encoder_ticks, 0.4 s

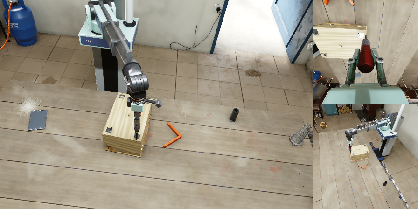R joints -25 100 190 190 1 -100 -67, 801 352 346, 0 1 -100, 100 3 0, 31. Torso joints 695. Base. Camera 1569 442 1339, -66 -1 -75, -10 99 8
1765,3188,190,190,2058,911,1291,31,695,0,0,2048

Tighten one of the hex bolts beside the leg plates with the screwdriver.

1765,3183,189,189,2058,916,1291,21,695,0,0,2048
